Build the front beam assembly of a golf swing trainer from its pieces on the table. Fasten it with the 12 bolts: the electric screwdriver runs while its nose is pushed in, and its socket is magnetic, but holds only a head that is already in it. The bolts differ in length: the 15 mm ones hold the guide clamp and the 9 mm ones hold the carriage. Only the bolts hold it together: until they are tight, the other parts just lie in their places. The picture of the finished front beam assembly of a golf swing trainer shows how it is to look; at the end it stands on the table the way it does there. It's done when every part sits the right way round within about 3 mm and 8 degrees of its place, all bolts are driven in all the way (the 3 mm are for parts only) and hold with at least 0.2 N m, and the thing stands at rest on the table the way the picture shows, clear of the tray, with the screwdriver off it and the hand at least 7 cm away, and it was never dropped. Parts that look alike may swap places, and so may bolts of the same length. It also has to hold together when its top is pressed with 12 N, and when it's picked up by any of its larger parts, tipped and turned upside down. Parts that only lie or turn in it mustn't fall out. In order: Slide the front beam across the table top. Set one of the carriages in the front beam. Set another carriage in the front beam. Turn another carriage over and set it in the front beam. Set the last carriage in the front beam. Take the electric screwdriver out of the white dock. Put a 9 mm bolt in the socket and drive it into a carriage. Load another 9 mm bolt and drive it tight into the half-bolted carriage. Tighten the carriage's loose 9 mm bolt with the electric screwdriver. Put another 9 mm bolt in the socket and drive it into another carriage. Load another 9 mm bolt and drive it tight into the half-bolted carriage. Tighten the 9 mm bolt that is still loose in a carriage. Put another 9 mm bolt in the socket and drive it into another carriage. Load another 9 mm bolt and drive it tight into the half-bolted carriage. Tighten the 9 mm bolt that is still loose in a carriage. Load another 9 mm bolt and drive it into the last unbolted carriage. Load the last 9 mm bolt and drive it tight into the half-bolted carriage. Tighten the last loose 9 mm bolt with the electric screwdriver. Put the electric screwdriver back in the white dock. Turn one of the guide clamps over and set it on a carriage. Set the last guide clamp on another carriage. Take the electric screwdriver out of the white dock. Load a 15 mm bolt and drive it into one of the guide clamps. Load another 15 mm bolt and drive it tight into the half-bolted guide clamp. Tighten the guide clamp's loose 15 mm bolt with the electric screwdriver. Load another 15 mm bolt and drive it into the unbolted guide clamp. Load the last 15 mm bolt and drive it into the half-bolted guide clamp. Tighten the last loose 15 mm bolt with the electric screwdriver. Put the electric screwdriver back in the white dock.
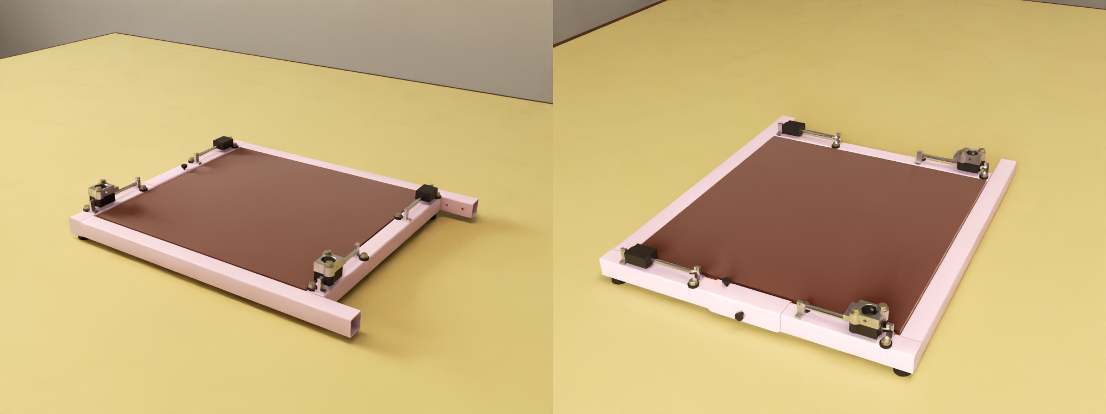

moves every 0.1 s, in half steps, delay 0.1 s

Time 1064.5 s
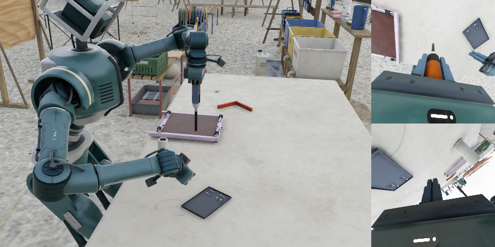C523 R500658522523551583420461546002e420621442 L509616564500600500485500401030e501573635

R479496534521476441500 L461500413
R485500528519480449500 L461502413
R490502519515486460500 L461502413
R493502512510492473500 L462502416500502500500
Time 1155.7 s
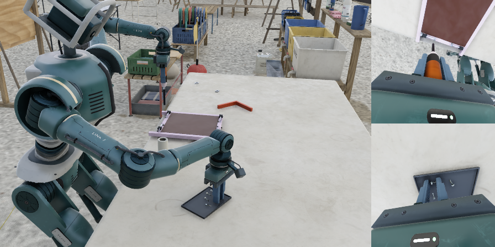C523 R529680508501600500441500419017e471622461 L475630671500600500491500400030e400565673

R501484498500520500500
R500484496500534500500
R498488495500552500500
R497492496500566500492e494512499
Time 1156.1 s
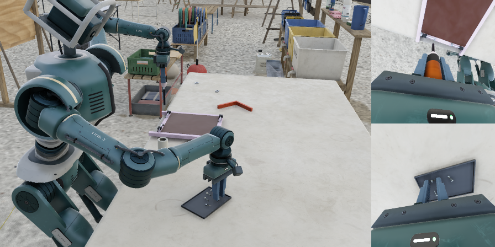C523 R529677508501600500423500436017e471621460 L475630671500600500491500400030e400565673

R496494495500574500500
R495496497500576500500
R496496495500576500500
R497496494500576500500
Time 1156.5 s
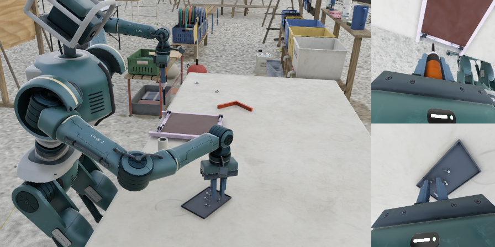C523 R528675507500600499401500486017e470624460 L475630671500600500491500400030e400565673

R497496494500576500500
R496496495500574500500
R496496495500568500500
R497496496500558500500
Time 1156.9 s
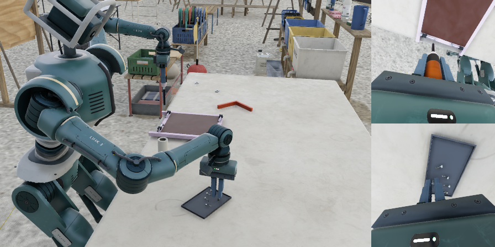C523 R528674506500600500408500539009e469625460 L475630671500600500491500400030e400565673

R497498496500540500500
R498498499500524500500
R498498499500512500500
Re498508504
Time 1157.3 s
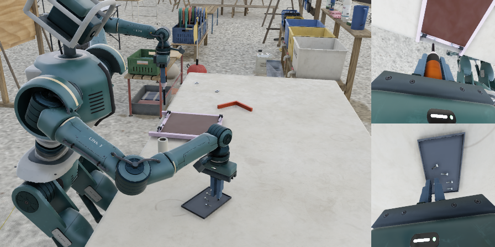C523 R527674506500600500419500558009e468626459 L475630671500600500491500400030e400565673

hold
hold
hold
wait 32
R502504501
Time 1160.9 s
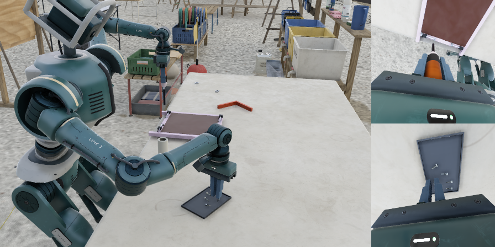C523 R527674506500600500419500558009e468627460 L475630671500600500491500400030e400565673

R504508502500498500500
R503514504500496500500
R503518504500496500500
R501520503
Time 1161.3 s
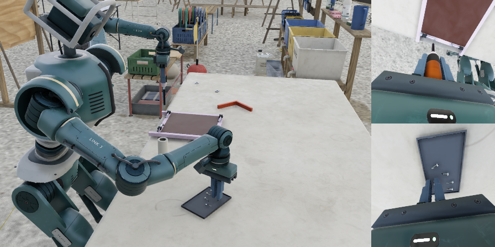C523 R528677506499600500417500556009e468628461 L475630671500600500491500400030e400565673

R501518503500498500500
R501516503
R499514502
R498510499
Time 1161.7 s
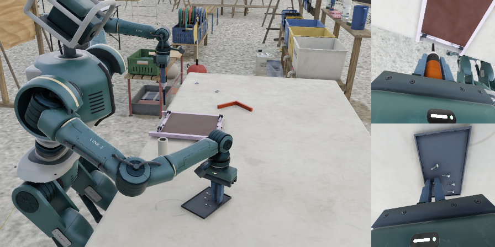C523 R528680507499600500417500556009e468629462 L475630671500600500491500400030e400565673

hold
R501502498
R501502498500500500491
hold
hold
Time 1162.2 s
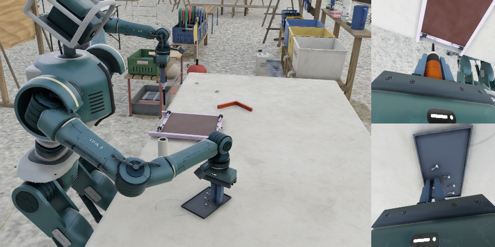C523 R528681507500600500417500556003e468629462 L475630671500600500491500400030e400565673

hold
hold
hold
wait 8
Le498520508
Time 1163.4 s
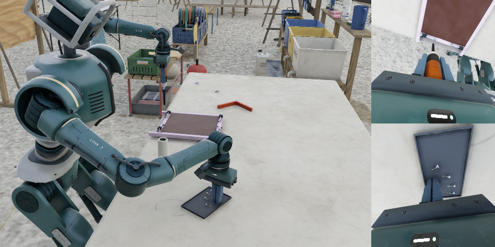C523 R528681507500600500417500556002e468629462 L475630671500600500491500400030e400565673

Le497538514
Le497542514
Le501540512
Le501540512
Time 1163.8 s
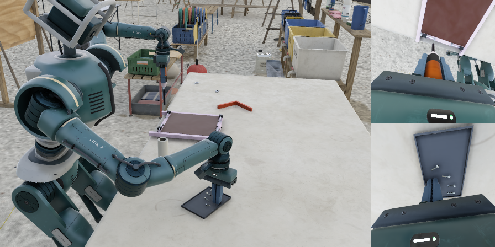C523 R528681507500600500417500556002e468629462 L475630671500600500491500400030e400573676

R497498501 L503494495
R497494501 L507486488e508514507
R495480502508498498500 L512474474
R489464503519494494500 L521462461
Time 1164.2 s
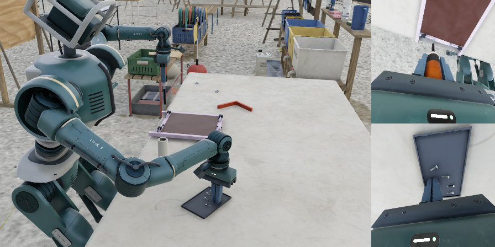C523 R527679507500600502417499555002e467629460 L476627668500600500491500400030e402578678

R475452505535490490500 L524454447
R462440507549486485500 L526452435500502500500
R452436508560484482500 L528460427
R448442508563484480500 L532474420e588542514
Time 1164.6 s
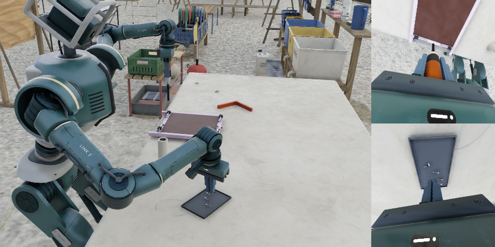C523 R520667508509593534411492546002e456632446 L482618655500600501490501400030e413580681

R442454507564484478500 L535486414
R437464507565484476500 L535494414500502500500
R442472503558488477500 L531498426e600548492
R454486500542492482500 L523500444
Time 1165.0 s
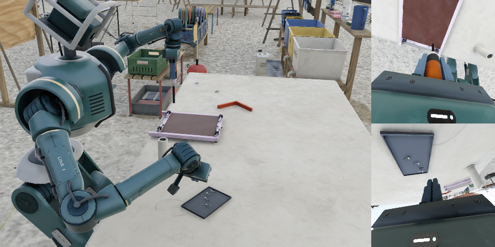C523 R507658509517567572406490532002e434638434 L489616638500600501490501401030e436592681

R463494501531494485500 L518500458e551514489
R466496500530496487500e439522494 L518498462e542502489
R465494497530496487500 L517496459
R460496499533494486500 L524490438500502500500e568498475
